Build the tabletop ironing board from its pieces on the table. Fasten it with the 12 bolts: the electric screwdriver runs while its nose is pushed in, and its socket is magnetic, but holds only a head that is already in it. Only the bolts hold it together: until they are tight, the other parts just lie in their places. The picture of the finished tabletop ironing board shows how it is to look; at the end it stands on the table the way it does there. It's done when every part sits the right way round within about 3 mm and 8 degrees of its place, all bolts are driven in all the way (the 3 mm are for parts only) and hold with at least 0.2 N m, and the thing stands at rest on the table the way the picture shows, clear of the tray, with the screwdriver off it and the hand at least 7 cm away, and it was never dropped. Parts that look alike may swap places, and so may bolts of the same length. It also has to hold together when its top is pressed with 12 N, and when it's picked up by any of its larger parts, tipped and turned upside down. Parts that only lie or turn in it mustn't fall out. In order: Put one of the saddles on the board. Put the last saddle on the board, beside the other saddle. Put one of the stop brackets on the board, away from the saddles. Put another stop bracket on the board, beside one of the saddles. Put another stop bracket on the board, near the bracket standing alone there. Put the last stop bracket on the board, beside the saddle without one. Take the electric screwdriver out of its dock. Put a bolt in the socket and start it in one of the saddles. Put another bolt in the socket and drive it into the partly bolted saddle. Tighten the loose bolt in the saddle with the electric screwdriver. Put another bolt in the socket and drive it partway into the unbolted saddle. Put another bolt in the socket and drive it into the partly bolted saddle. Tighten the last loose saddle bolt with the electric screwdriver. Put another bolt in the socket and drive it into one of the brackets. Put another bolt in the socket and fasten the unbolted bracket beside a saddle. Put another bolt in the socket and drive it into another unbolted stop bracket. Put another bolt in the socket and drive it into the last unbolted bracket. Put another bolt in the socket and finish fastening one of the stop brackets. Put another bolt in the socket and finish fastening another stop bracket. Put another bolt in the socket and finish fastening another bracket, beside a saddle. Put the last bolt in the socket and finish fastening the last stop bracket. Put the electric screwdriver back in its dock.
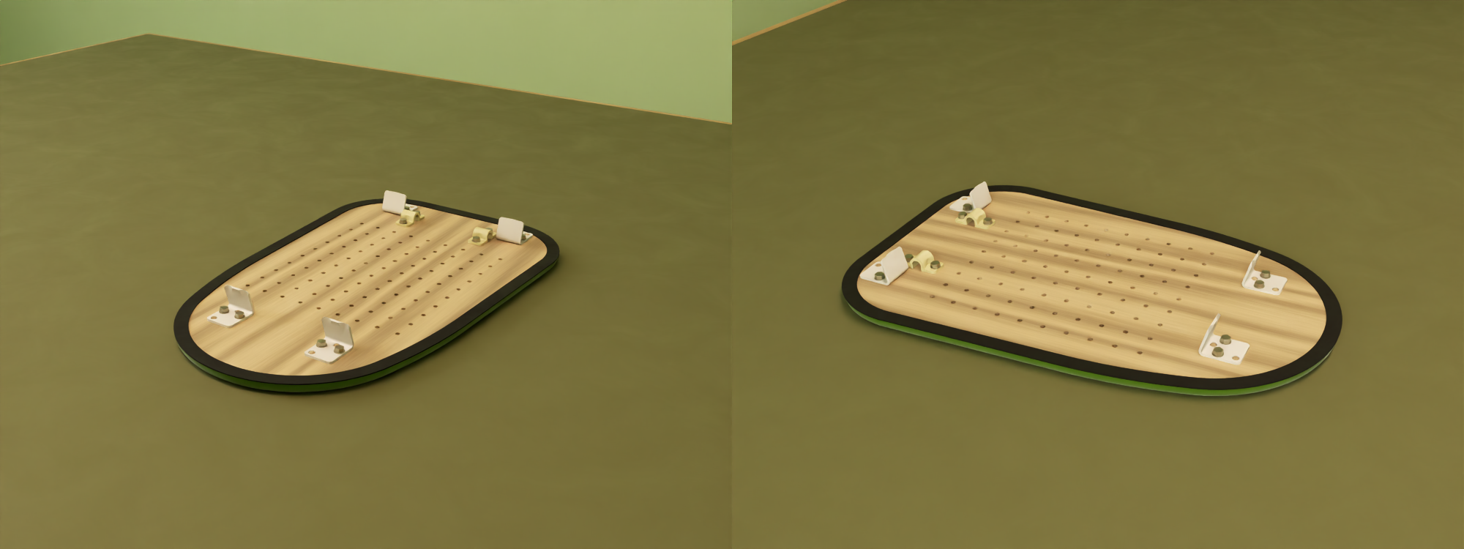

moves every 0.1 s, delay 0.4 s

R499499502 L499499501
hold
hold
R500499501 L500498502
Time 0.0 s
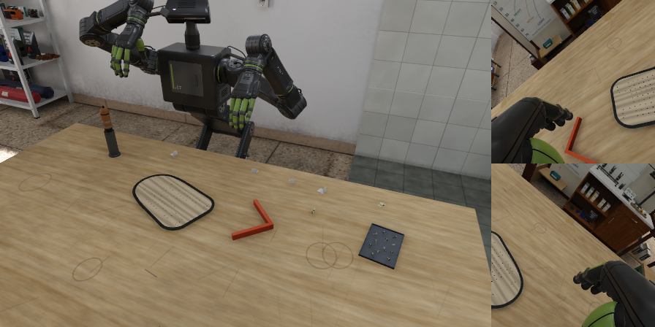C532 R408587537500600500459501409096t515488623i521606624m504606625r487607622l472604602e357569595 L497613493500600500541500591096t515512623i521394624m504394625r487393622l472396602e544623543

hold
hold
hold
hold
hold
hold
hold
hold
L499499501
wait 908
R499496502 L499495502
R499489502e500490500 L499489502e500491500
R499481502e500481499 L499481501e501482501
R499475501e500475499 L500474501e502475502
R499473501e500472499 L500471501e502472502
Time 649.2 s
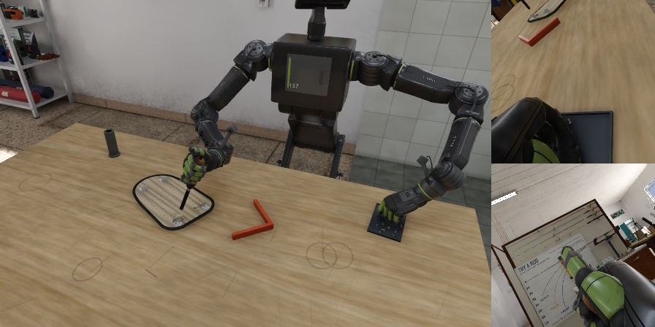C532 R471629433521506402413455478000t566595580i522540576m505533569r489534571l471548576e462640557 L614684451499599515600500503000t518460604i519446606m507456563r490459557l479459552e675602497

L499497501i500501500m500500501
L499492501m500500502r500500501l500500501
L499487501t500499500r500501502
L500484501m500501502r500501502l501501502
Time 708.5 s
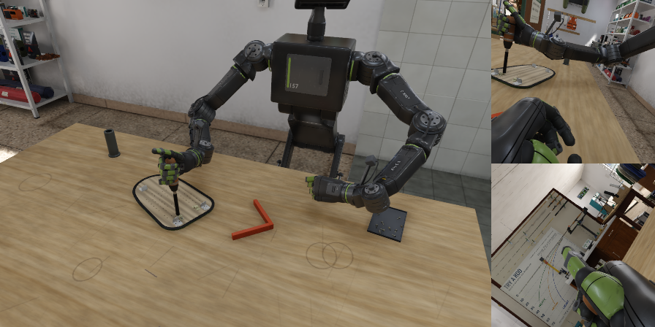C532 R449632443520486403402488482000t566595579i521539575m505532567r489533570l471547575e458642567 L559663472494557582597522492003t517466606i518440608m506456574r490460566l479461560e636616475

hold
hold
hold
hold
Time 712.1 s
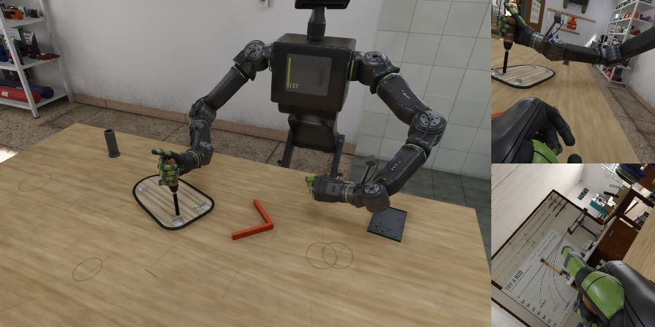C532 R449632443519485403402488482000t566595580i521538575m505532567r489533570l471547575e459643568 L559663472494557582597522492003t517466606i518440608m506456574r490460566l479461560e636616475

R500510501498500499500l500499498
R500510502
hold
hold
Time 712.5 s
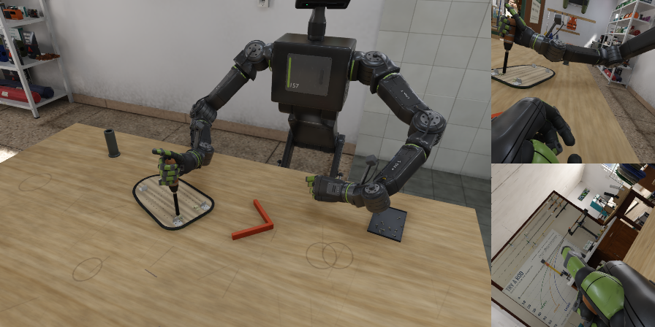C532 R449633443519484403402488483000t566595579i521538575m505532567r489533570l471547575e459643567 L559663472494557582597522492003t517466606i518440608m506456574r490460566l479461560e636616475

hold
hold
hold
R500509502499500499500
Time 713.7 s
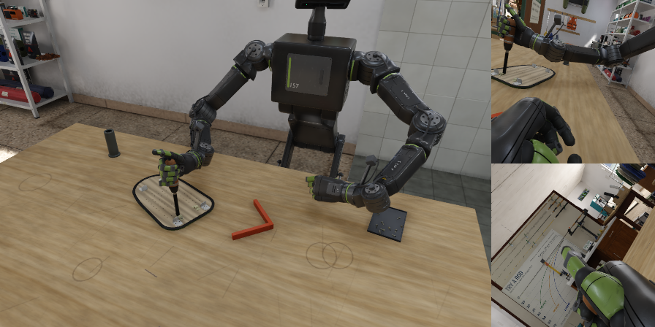C532 R449633443519484403402488483000t566595579i521538575m505532567r489533570l471547575e459643567 L559663472494557582597522492003t517466606i518440608m506456574r490460566l479461560e636616475

hold
hold
hold
hold
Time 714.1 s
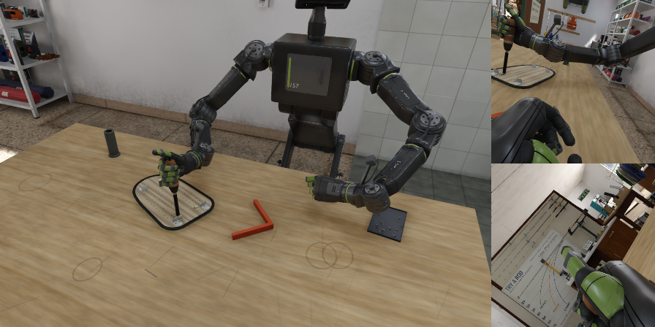C532 R449633443519484403402488483000t566595579i521538575m505532567r489533570l471546575e459643567 L559663472494557582597522492003t517466606i518440608m506456574r490460566l479461560e636616475

hold
hold
hold
hold
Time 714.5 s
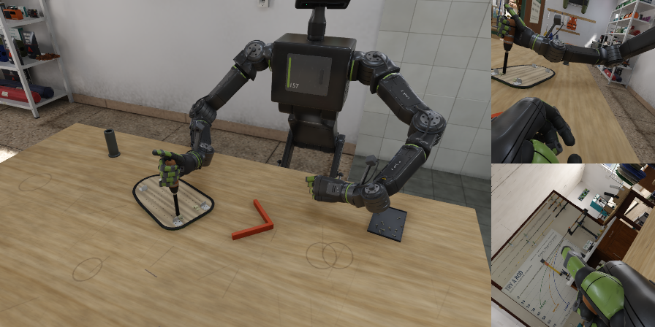C532 R449633443519484403402488483000t566595579i521538575m505532567r489533570l471546575e459643567 L559663472494557582597522492003t517466606i518440608m506456574r490460566l479461560e636616475

Ri500500497r500501496
Ri500500497m500502495r500501496
R500506502
R500502501500500499500
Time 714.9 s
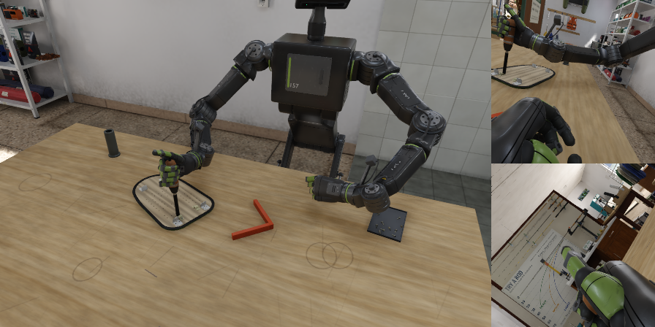C532 R449633443519484403402488482000t566595579i521538574m505531566r489532569l471546575e459643567 L559663472494557582597522492003t517466606i518440608m506456574r490460566l479461560e636616475

R501499501501500500500
R501497501i500500496
R500497502500500500500
hold
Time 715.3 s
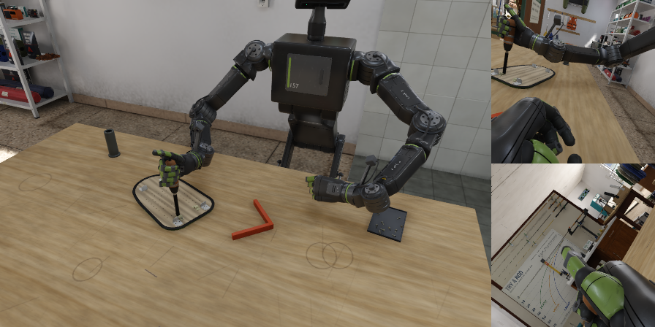C532 R449633443519485403402488483000t566595579i521538574m505531566r489532569l471546575e459643567 L559663472494557582597522492003t517466606i518440608m506456574r490460566l479461560e636616475

R500500503
R499508504497500499500
R498515504495500498500
hold
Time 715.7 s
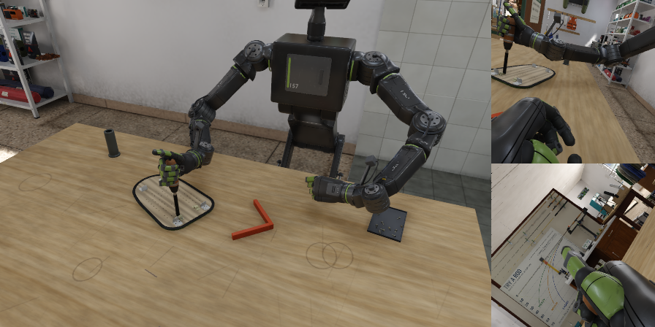C532 R449633443519486403402488482000t566595579i521538574m505531566r489532569l471546575e458642568 L559663472494556582597522492003t517466606i518440608m506456574r490460566l479461560e636616475

R501511500501500499500r499501496
R500509499i500500496l500499498
R500507500
R501504501500500499500r500501495
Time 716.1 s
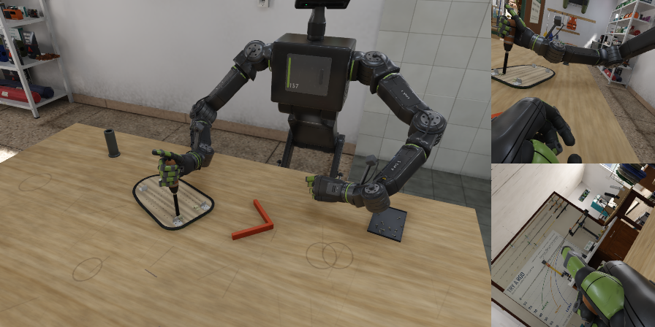C532 R449633444519482404402488483000t567595579i521537573m506531565r489531568l471546575e460644568 L559663472494557582597522492003t517466606i518440608m506456574r490460566l479461560e636616475

R501501501501500500500
R501498501
R501496501500500500500m500502495
R501497502
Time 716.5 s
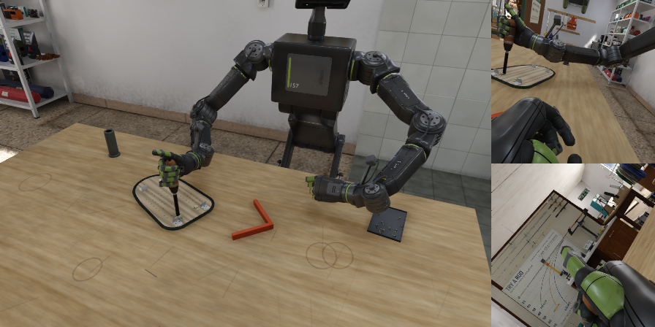C532 R449633443519484403402488482000t567595579i521537573m506531565r489531568l471546575e459644567 L559663472494557582597522492003t517466606i518440608m506456574r490460566l479461560e636616475

hold
R500498502
hold
hold
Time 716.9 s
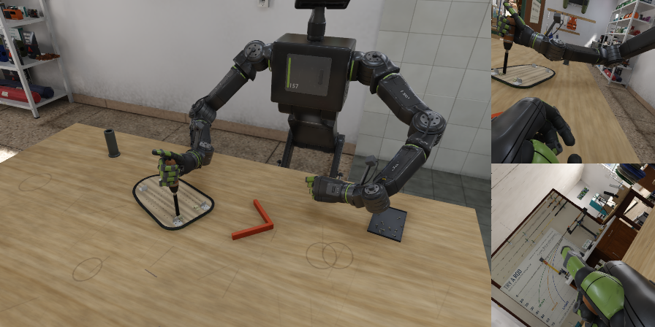C532 R449632442519486403402488482000t567595579i521537573m505531565r489531568l471545575e459643567 L559663472494556582597522492003t517466606i518440608m506456574r490460566l479461560e636616475

hold
hold
hold
hold
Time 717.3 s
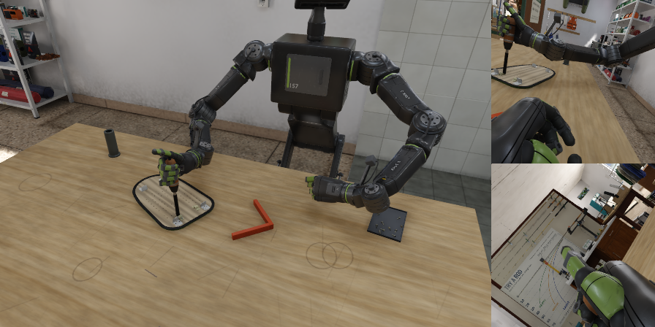C532 R449632443519485403402488482000t567595579i521537573m505531565r489531568l471545575e459643568 L558663472494557582597522492003t517466606i518440608m506456574r490460566l479461560e636616475

hold
hold
hold
hold
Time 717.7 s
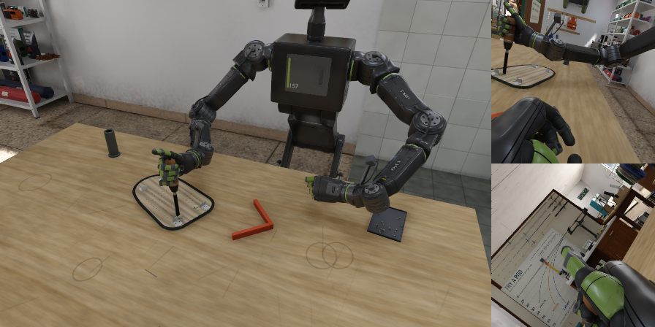C532 R449632443519485403402488482000t567595579i521537573m505531565r489531568l471545575e459643568 L558663472494557582597522492003t517466606i518440608m506456574r490460566l479461560e636616475

hold
hold
hold
hold
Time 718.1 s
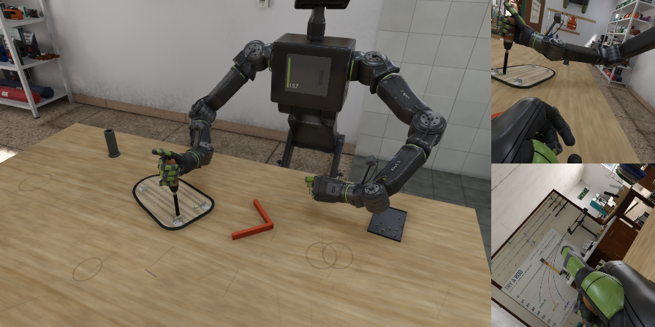C532 R449632443519485403402488482000t567595579i521537573m505531565r489531568l471545575e459643568 L558663472494557582597522492003t517466606i518440608m506456574r490460566l479461560e636616475

hold
hold
hold
hold
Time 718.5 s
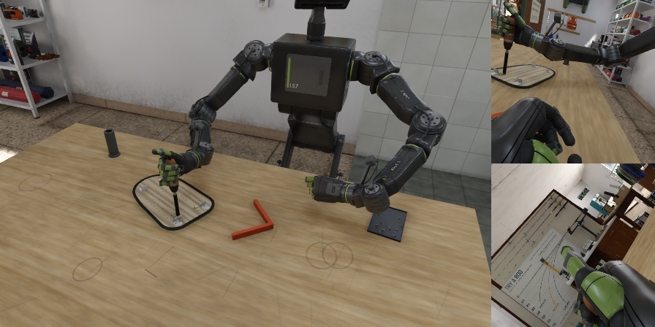C532 R449632443519485403402488482000t567595579i521537573m505531565r489531568l471545575e459643568 L558663472494557582597522492003t517466606i518440608m506456574r490460566l479461560e636616475

R501499501502500500500
hold
R500499501501500500500
hold
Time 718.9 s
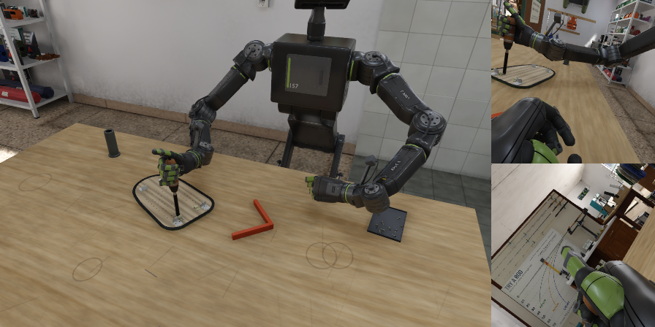C532 R449632443519485403402488482000t567595579i521537573m505531565r489531568l471545575e459643568 L558663472494557582597522492003t517466606i518440608m506456574r490460566l479461560e636616475

hold
hold
hold
hold
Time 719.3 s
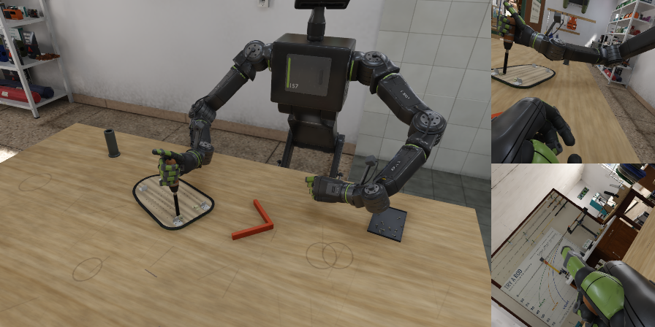C532 R449632443519485403402488482000t567595579i521537573m506531565r489531568l471545575e459643568 L558663472494557582597522492003t517466606i518440608m506456574r490460566l479461560e636616475

hold
hold
hold
R500498505499500500500
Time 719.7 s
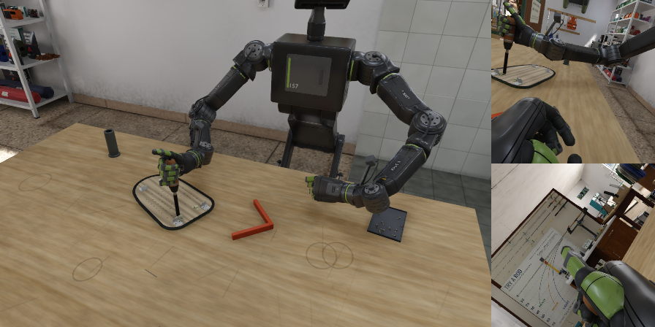C532 R449632443519486403402488482000t567595579i521537573m506531565r489531568l471545575e459643568 L559663472494557582597522492003t517466606i518440608m506456574r490460566l479461560e636616475

R500497510496500500500
R500497514493500500500
R499496516492501499500
R499497516492501499500
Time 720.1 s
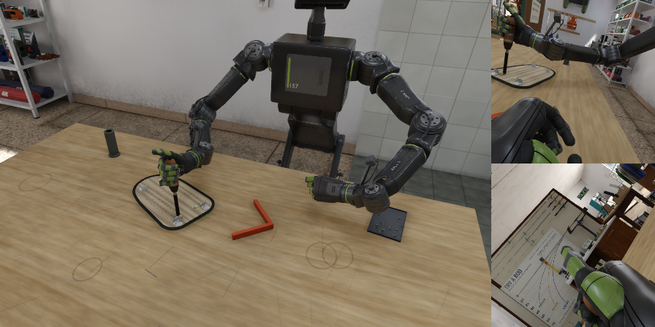C532 R449632443520485403402488482000t567595579i521537573m506531565r489531568l471545575e459643568 L559663472494557582597522492003t517466606i518440608m506456574r490460566l479461560e636616475

R500498516492500500500
R500498516492500500500
R499498515492500499500
R498499515492500499500
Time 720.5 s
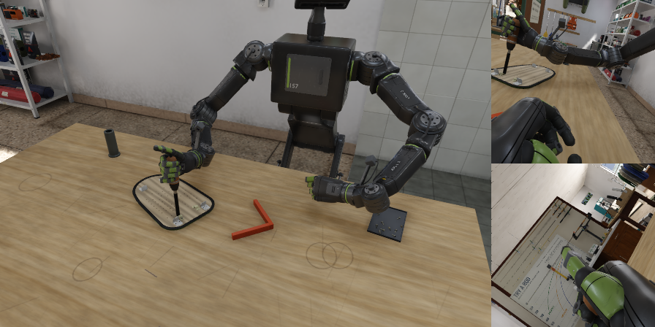C532 R449631448519475405402487484000t566595579i521537573m506531564r489531568l471545575e460646572 L558663472494557582597522492003t517466606i518440608m506456574r490460566l479461560e636616475

R498499516492500500500
R499498514494500500500
R500496509496500500500
R500491504
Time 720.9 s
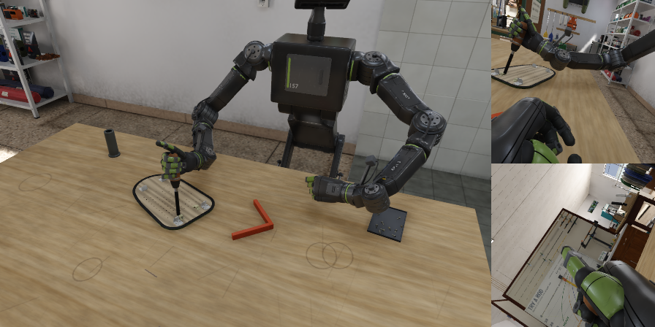C532 R449630455519462409402485486000t566595580i521537573m505531564r489531567l471545574e461648575 L559663472494557582597522492003t517466606i518440608m506456574r490460566l479461560e636616475

R501484500e495495498
R503484493504500501500
R506491482510500502500
R508498474514500503500
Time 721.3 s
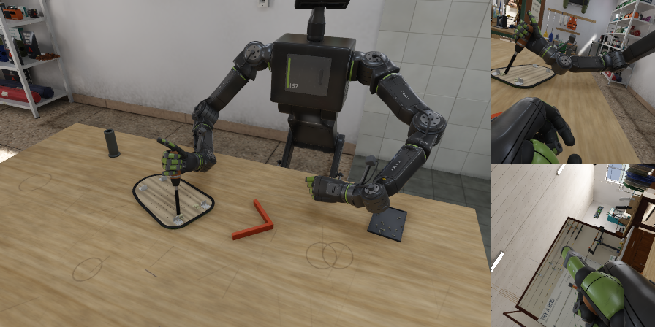C532 R448630459518454413402485488000t566595580i521537573m505531564r489531567l471545574e461648576 L558663472494557582597522492003t517466606i518440608m506456574r490460566l479461560e636616475

R510500471515499503500
R510501472516500503500
R511501472516500503500
R510502474514500502500
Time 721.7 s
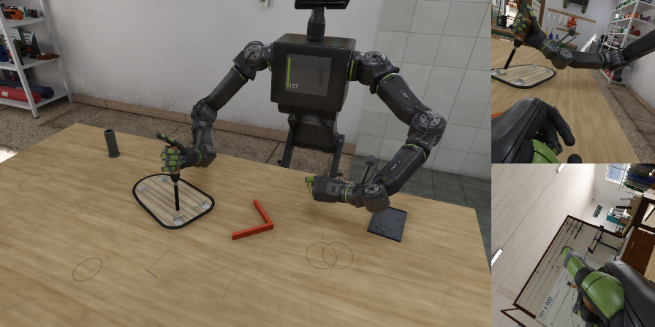C532 R450626454519463409402484486000t566595580i521537573m505531564r489531567l471545574e460646573 L558663472494557582597522492003t517466606i518440608m506456574r490460566l479461560e636616475

R508503479512500502500
R506503487508500502500
R502502495504500501500
R501502500
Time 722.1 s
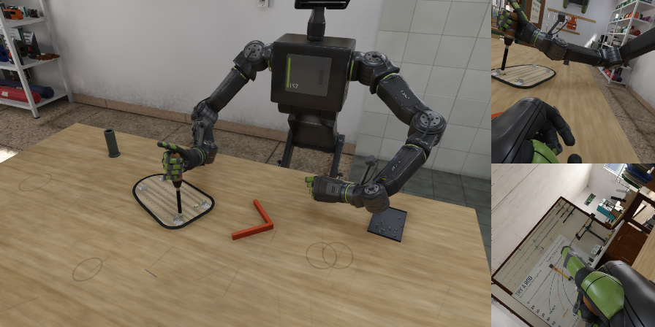C532 R454628441520484403403485482000t566595580i521537573m505531564r489531567l471545574e461644564 L558663472494557582597522492003t517466606i518440608m506456574r490460566l479461560e636616475

hold
hold
hold
hold
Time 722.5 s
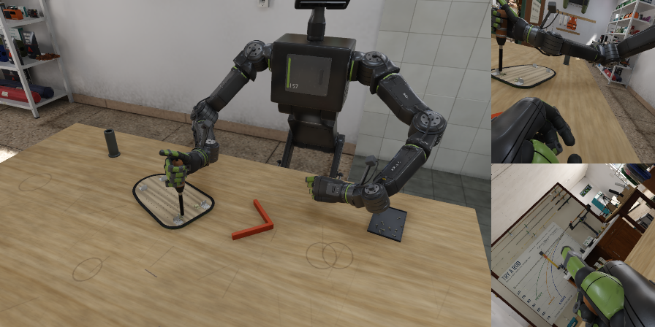C532 R455630435521493402403485481000t566595580i521537573m505531564r489531567l471545574e461642561 L559663472494557582597522492003t517466606i518440608m506456574r490460566l479461560e636616475

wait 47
R500499502
R500500502
R500501502
R500503501
R500502501
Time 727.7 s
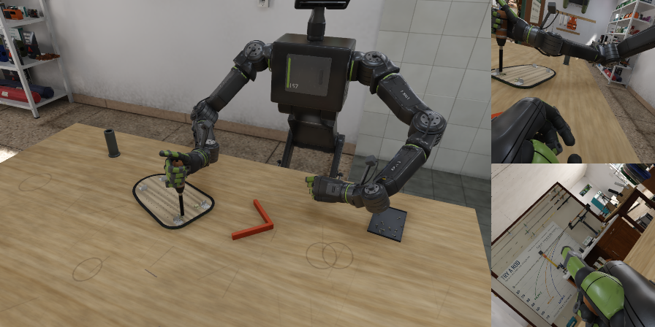C532 R455630435521493402403485481000t566595580i521537573m506531564r489531567l471545574e461642561 L558663472494557582597522492003t517466606i518440608m506456574r490460566l479461560e636616475

hold
hold
hold
hold
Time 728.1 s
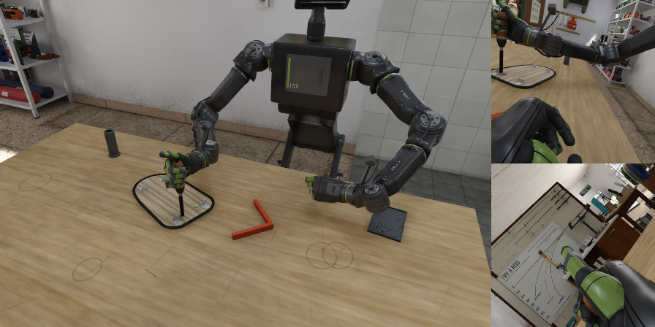C532 R455632436521494402403485481000t566595580i521537573m506531564r489531567l471545574e462643561 L558663472494557582597522492003t517466606i518440608m506456574r490460566l479461560e636616475

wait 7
R500499501
R500502501
R500503501
hold
hold
R499500501
